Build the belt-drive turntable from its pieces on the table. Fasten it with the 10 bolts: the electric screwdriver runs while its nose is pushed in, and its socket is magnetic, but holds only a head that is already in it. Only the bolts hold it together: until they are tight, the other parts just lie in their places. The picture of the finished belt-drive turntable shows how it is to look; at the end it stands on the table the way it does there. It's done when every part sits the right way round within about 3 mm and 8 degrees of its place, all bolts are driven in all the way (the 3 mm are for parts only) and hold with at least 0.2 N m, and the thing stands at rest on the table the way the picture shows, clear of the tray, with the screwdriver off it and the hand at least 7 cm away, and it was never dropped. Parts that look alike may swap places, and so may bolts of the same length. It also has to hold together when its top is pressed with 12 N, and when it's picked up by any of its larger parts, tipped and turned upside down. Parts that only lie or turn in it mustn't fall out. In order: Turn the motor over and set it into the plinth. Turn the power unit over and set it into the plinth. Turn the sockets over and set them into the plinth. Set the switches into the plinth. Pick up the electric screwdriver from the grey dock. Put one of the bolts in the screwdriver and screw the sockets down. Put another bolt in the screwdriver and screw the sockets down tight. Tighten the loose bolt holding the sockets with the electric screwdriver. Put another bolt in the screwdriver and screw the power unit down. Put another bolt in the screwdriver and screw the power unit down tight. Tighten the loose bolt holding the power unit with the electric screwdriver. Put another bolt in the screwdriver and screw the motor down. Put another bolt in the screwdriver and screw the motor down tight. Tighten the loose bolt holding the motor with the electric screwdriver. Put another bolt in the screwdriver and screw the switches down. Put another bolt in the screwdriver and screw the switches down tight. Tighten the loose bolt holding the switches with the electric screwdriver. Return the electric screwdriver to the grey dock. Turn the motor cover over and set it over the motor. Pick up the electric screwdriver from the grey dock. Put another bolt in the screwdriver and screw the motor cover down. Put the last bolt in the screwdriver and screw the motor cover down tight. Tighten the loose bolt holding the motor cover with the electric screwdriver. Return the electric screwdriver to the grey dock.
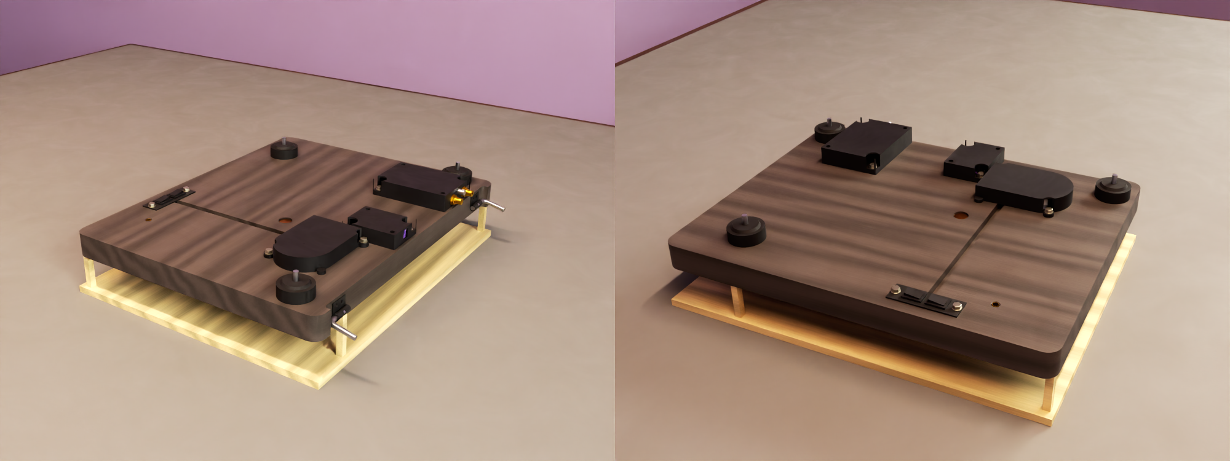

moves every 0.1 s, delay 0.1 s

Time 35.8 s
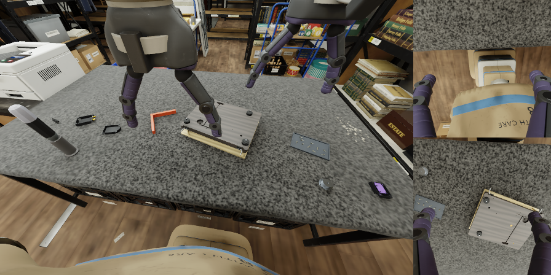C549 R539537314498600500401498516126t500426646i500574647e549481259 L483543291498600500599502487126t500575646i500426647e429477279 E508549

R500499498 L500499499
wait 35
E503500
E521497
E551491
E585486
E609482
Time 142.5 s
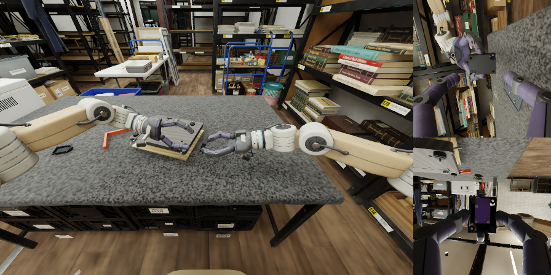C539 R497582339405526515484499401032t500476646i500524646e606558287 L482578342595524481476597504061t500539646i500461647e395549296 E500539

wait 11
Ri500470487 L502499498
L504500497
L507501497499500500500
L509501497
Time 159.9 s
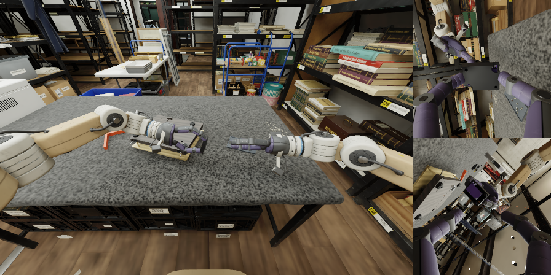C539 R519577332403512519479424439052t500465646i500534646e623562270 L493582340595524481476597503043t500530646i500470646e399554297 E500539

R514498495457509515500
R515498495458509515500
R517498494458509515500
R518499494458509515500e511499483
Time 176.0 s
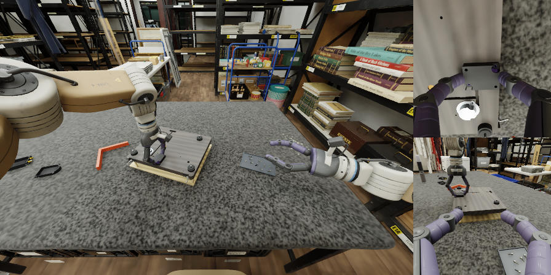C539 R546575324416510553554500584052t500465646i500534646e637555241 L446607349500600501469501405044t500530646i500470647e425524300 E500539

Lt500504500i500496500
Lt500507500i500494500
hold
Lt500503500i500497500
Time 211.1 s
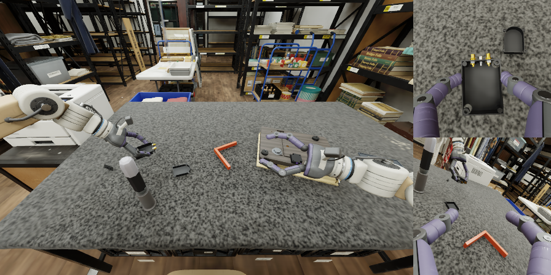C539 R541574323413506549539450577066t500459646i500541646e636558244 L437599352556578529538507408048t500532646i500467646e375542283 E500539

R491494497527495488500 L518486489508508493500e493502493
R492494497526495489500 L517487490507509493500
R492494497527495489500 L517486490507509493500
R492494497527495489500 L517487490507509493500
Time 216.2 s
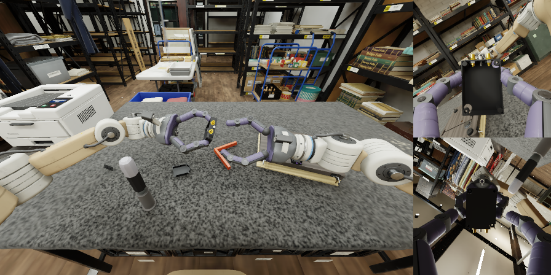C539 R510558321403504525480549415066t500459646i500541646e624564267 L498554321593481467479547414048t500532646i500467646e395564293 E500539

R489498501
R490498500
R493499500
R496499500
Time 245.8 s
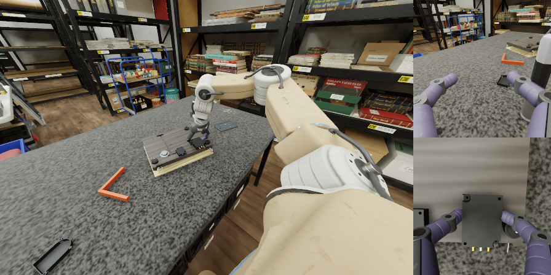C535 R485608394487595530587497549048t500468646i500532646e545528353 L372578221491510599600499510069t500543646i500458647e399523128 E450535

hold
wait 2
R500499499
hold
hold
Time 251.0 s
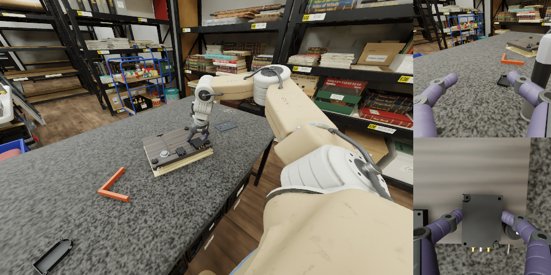C535 R485609394487594530587496549048t500467646i500532646e544528353 L372578221491510599600499510069t500543646i500458647e399523128 E450535

Rt500498500i500502500
Rt500496500i500504500
Rt500493500i500507500
Ri500506500
hold
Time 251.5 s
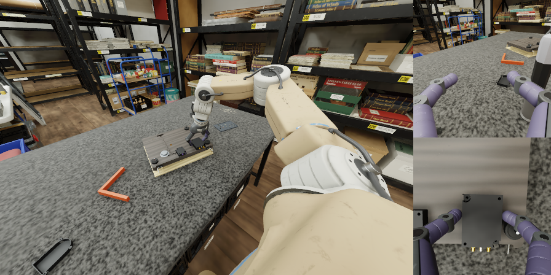C535 R485609394487594530587496549058t500462646i500537647e544528353 L372578221491510599600499510069t500543646i500458647e399523128 E450535

Rt500499500i500501500
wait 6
R501497500
R501489500
R501480499
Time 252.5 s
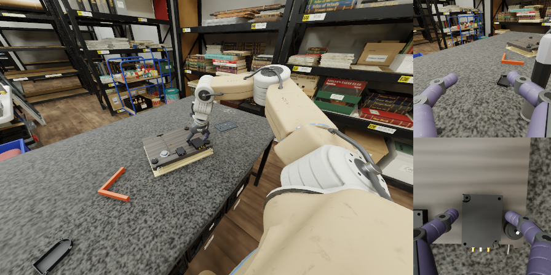C535 R485609394487594530587496549065t500459646i500540647e544528353 L372578221491510599600499510069t500543646i500458647e399523128 E450535

R501473499
R502473499
R501483499
R501494499
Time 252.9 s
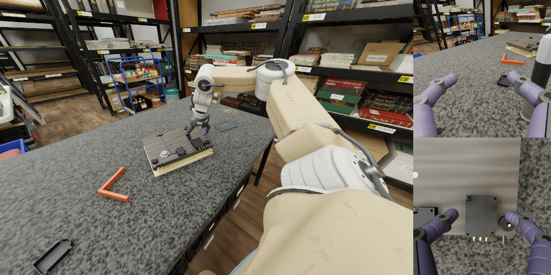C535 R485599394487594531587496549065t500459646i500540647e545524352 L372578221491510599600499510069t500543646i500458647e399523128 E450535

R501498500
hold
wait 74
E502500
E514501
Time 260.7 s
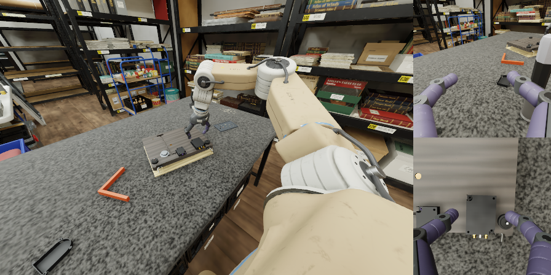C535 R485598394487594530587496549065t500459646i500540647e545523352 L372578221491510599600499510069t500543646i500458647e399523128 E450535

E536502
E565503
E596504
E622505
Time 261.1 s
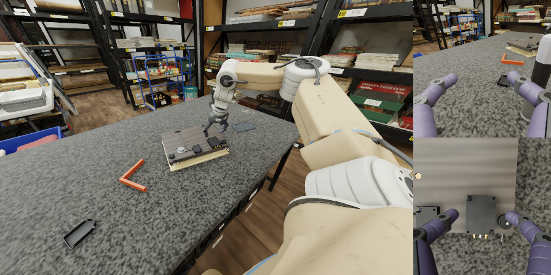C536 R515598393493594532594496533065t500459646i500540647e566523341 L372578244508510599600499492069t500543646i500458647e383523147 E460535

E644506
E658506
E663506
E660506
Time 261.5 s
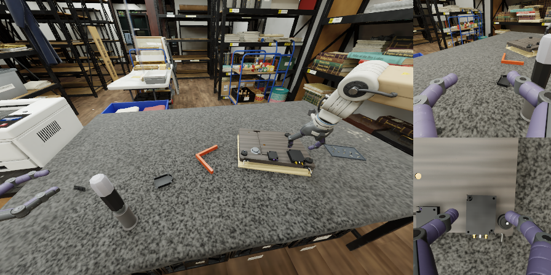C537 R608597351513594530596496471065t500459646i500540647e618523279 L404578314565510575576499435069t500543646i500458647e356522229 E496537

E648506
R500499499 E630505
E606504
E577503
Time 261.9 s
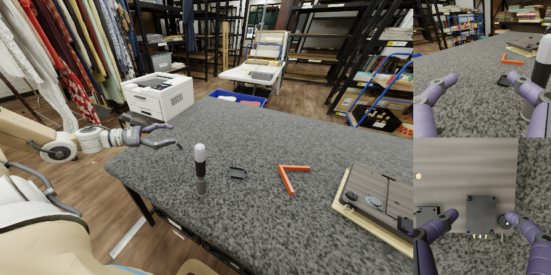C539 R658597260529594517560496420065t500459646i500540647e624522196 L473577352597510522522499402069t500543646i500458647e384522313 E533538

E545502
hold
hold
hold
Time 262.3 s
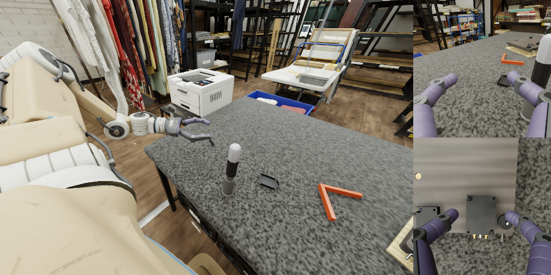C539 R661596226531594510542496409065t500459646i500540647e614522170 L499577354599510501501499400069t500543646i500458647e404522334 E545539

hold
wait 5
L499500501502500500500
L498502503505499501500e497504499
L498504505508499502500e494504497
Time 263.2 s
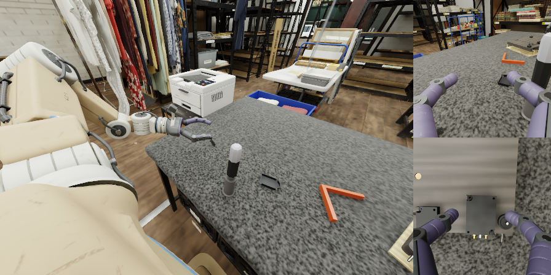C539 R661596226531594510541496409065t500459646i500540647e614522170 L499577355599511501501501400069t500543646i500458647e404522335 E545539

L498505507511498503500e493506496
L497508510515498505500e491507495
L497511511518498506500e490509495
L497513512520499507500e490512496
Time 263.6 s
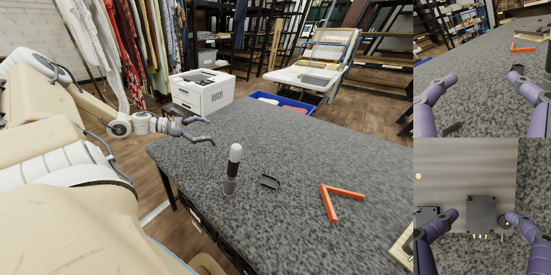C539 R661596226531594510541496409065t500459646i500540647e614522170 L498581359599515506503520402069t500543646i500458647e401524333 E545539

L498514513522500508500e491514496
L499516513524501510500e491516496
L501517512526502511500e493518497
L503517511527504512500e496518499
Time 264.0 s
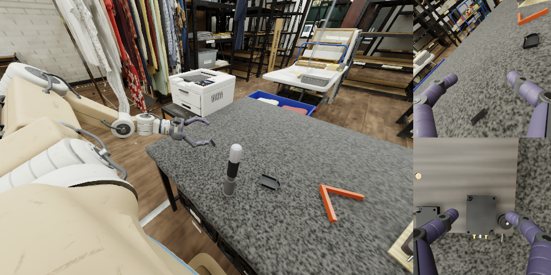C539 R661597226531594510541496409065t500459646i500540647e614522170 L498589366596524512498553415069t500543646i500458647e397531331 E545539

L505518509528507514500e498519501
L507517508529510515500e500519503
L509516506530512515500
L510515505530514516500
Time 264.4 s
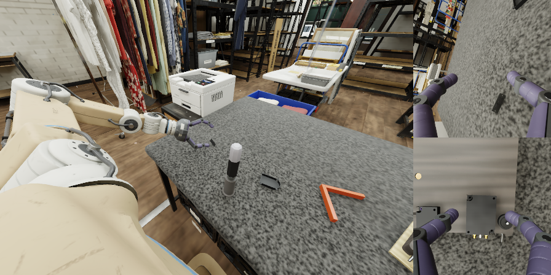C539 R661596225531594510541496409065t500459646i500540647e614521170 L501597371592537514475582448069t500543646i500458647e396538331 E545539

L510512504530516517500
L510509504532519517500
L508505503531521517500
L506503504530522518500e515506512
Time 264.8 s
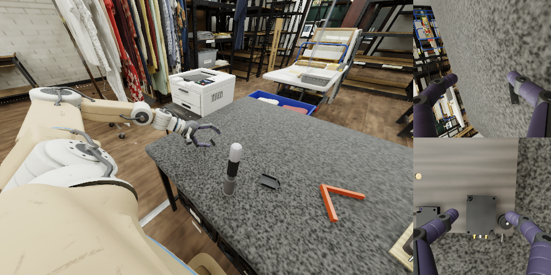C539 R661596225531594510541496409065t500459646i500540647e614522170 L505602373585552512448585499069t500543646i500458647e399544335 E545539

L503499505530522518500
L501496506529522518500e517497513
Re500505503 L498496507527522518500
L496490509525521517500e516492511
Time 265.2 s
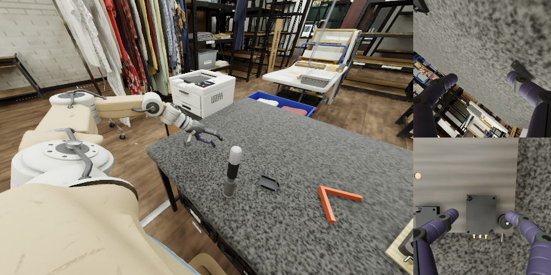C539 R662599226531594510541496409065t500459646i500540647e614523170 L507605376573567512438558553069t500543646i500458647e406548340 E545539

Re500503503 L494490508522519516500
L493486509520516514500e513486508
Re500504503 L492490508517514514500
L493487508514512511500e510487506
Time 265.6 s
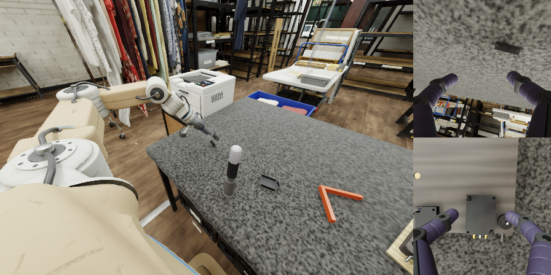C539 R662598226532594510541496409065t500459646i500540647e614524170 L504601380561578517448522583069t500543646i500458647e411545343 E545539

Re500503504 L493491505510509509500
L495490504507506506500e506490503
Re500504503 L496496502504504504500
Le504495502
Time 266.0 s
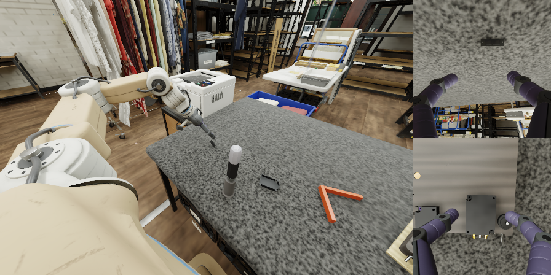C539 R662598226532594510541496409065t500459646i500540647e614523170 L502598383554582521458504591069t500543646i500458647e413542344 E545539

Re500504503
Le503496501
Re500504504
Le502495501
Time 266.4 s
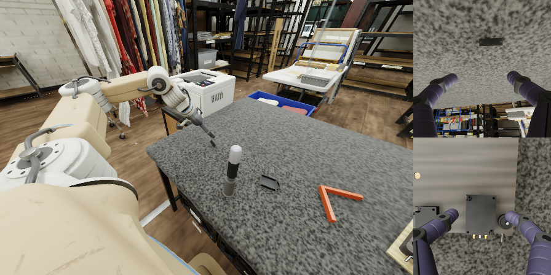C539 R662598226531594510541496409065t500459646i500540647e614524170 L501598383553582521459503591069t500543646i500458647e413542344 E545539

Re500503503
Le502496501
Re500503504
Le503496501
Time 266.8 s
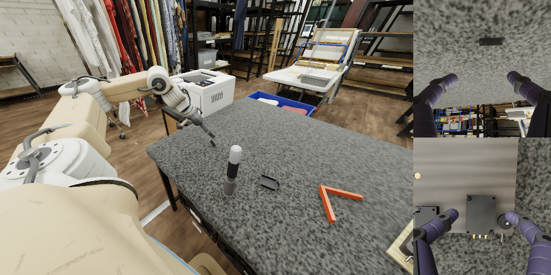C539 R662598226532594510541496409065t500459646i500540647e614524170 L501598383553582521458503591069t500543646i500458647e413542344 E545539

hold
hold
hold
hold
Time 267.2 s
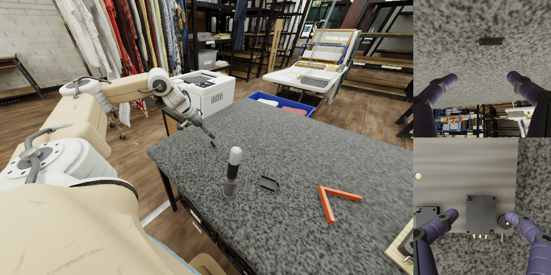C539 R662600226531594510541496409065t500459646i500540647e614523170 L501599383553582521458503591069t500543646i500458647e414541344 E545539

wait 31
Lt500501501i500498501
Lt500509502i500491502
Lt500519502i500480502
Lt500526500i500474500
Lt500518499i500478498
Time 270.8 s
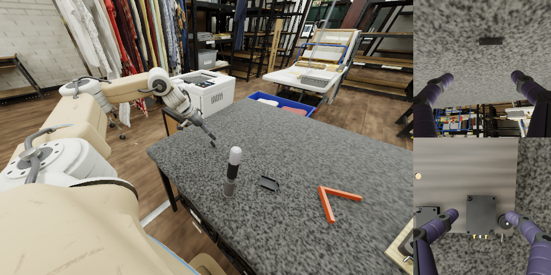C539 R662599226531594510541496409065t500459646i500540647e614523170 L501599383553582521458503591089t500553648i500448649e414541344 E545539

Lt500512498
Lt500506498
Lt500503499i500499499
hold
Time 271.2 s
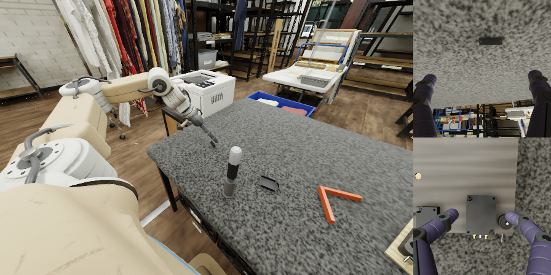C539 R662599226531594510541496409065t500459646i500540647e614523170 L501599383553582521458503591126t500574646i500426647e414541344 E545539

hold
hold
hold
L500502500t500492500i500509500
L500510503501500499500t500488500i500512500
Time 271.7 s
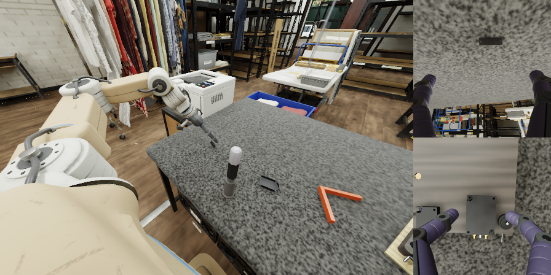C539 R662599226531594510541496409065t500459646i500540647e614523170 L502599383553582521458503591126t500575646i500427646e414541344 E545539

L500520507502500497500t500489500i500512500
L501532511503501494500t500491500i500511500
L503537513504501494500t500493500i500512500
L505535511503500495500t500495500i500512500
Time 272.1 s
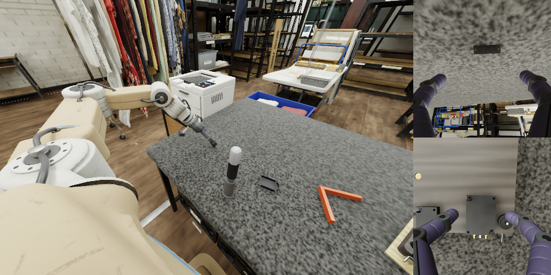C539 R662599226531594510541496409065t500459646i500540647e614523170 L502610387558578523459503591100t500560647i500443647e413544344 E545539

L507527508502500496500t500495499i500511499
L507517506t500493500i500512494
L506509502t500492500i500512489
L503503500t500491500i500506493
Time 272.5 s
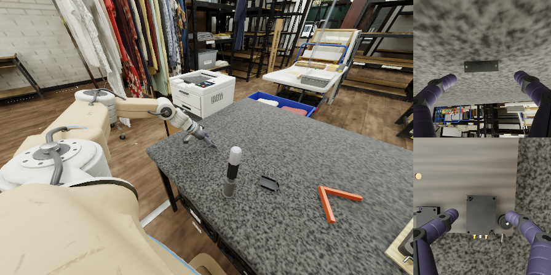C539 R662599226531594510541496409065t500459646i500540647e614523170 L506621391561575524460503592076t500552646i500459643e416549345 E545539

Lt500492496i500504493
Lt500492493
L500498499t500493491
Lt500495493
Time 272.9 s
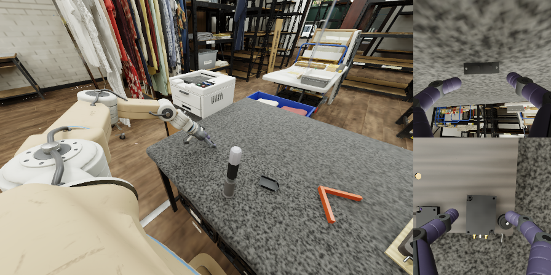C539 R662599226531594510541496409065t500459646i500540647e614523170 L506622391561575525460503591058t500540641i500466634e417549346 E545539

Lt500497495
Lt500498497
Lt500499503i500504499
Lt500496503i500509498
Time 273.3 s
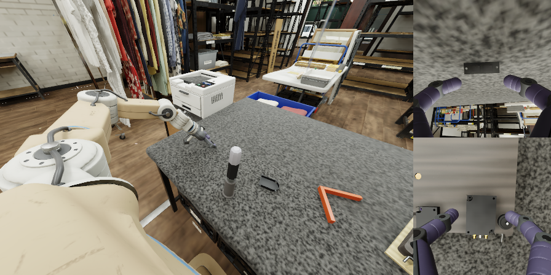C539 R662599226531594510541496409065t500459646i500540647e614523170 L506622391561575525460503591053t500536635i500466634e417549346 E545539

Lt500501501i500499500
Lt500500496
hold
hold
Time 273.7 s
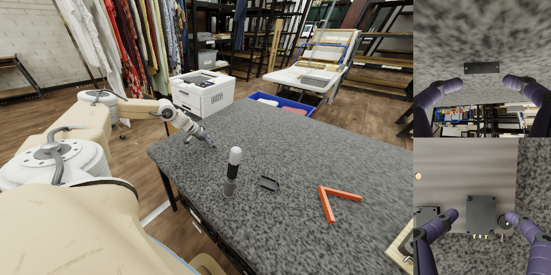C539 R662599226531594510541496409065t500459646i500540647e614523170 L506622391561575525460503591051t500535635i500467634e417549346 E545539

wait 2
L500499499
L502505500
L504511501500499500500
L505511501
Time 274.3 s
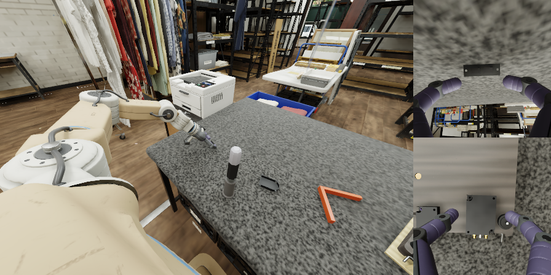C539 R662599226531594510541496409065t500459646i500540647e614523170 L507624391561575525460503591053t500535634i500466634e417550346 E545539

L505507501
hold
L500500499
hold
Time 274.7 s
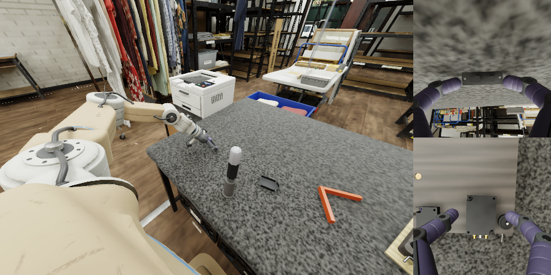C539 R662599226531594510541496409065t500459646i500540647e614523170 L509627392561575525459503591053t500535634i500466634e420551347 E545539

hold
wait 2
Lt500495497i500505497
hold
Lt500497498i500500499
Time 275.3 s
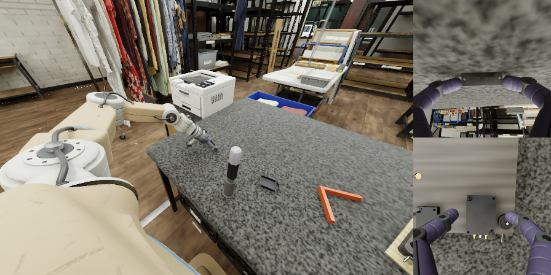C539 R662599226531594510541496409065t500459646i500540647e614523170 L509627392561575525459503591048t500532632i500468632e420552347 E545539

Lt500500501i500502500
Lt500500501i500504500
Lt500499500i500505499
Lt500498499i500503499
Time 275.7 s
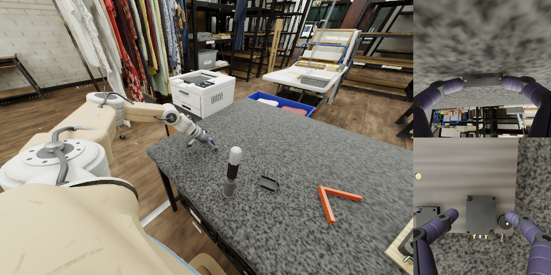C539 R662599226531594510541496409065t500459646i500540647e614523170 L509627392561575525459503591047t500533632i500469632e420552347 E545539

hold
hold
Lt500497498i500504498
hold
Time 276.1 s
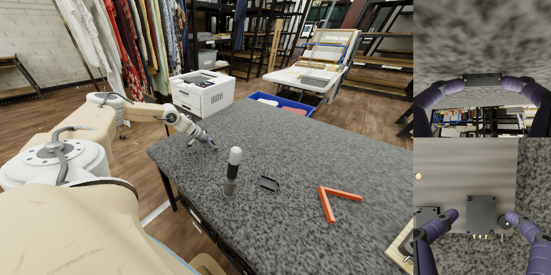C539 R662599226531594510541496409065t500459646i500540647e614523170 L509627392561575525459503591045t500532632i500470631e420552347 E545539

Lt500497498
hold
hold
hold
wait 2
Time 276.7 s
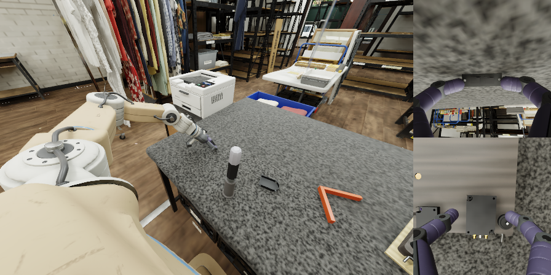C539 R662599226531594510541496409065t500459646i500540647e614523170 L509627392561575525459503591045t500531631i500470631e420552347 E545539

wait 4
L500498500
L500496500
L500495499t500498499
L500493499
L500491499500500501500
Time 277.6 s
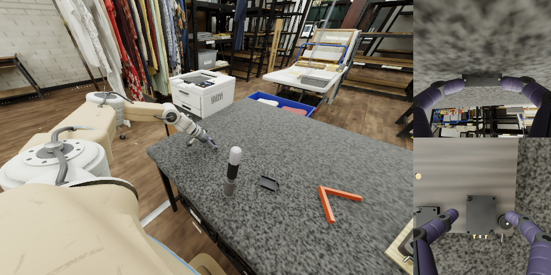C539 R662599226531594510541496409065t500459646i500540647e614523170 L509626392561575525459503591045t500532631i500470631e420551347 E545539

L500487499499500503500
L500484499498500505500
L500483499497500506500
L500484499497500506500
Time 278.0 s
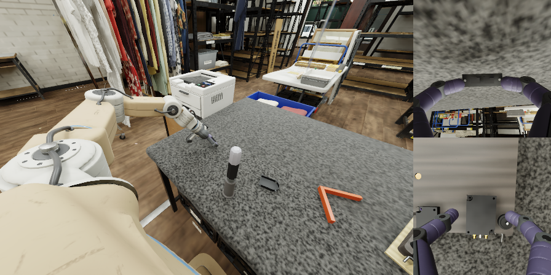C539 R662599226531594510541496409065t500459646i500540647e614523170 L509621392557579524459503591045t500532631i500470631e421549347 E545539

L500484499497500506500
L500484500497500506500
L500484500498500506500e516487505
Re500500504 L500484499498500506500
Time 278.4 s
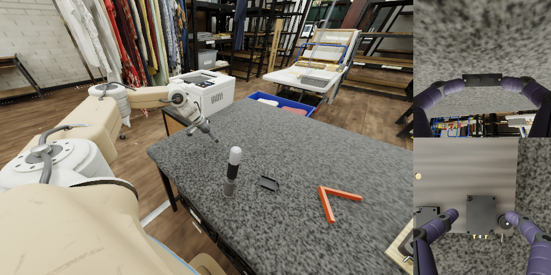C539 R662600226531594510541496409065t500459646i500540647e614523170 L509615392550584520458503591045t500532631i500470631e425546349 E545539

L501484499497500506500e518489505
L500485499497500507500
L501482500498500506500
L500486499498500506500
